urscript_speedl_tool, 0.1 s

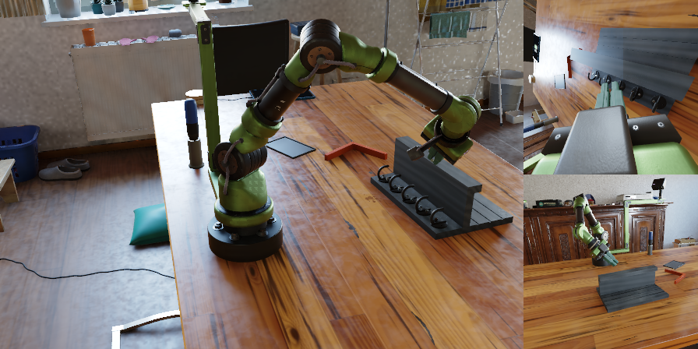R 379 527 1150, 5 71 70, 63 52 -58, 6. Camera 1447, -2 44 90, 100 4 0

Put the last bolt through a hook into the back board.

speedl(in_tool([-0.057, 0.072, -0.033, -0.19, -0.17, 1.43]), a=5)
rq_move(255)
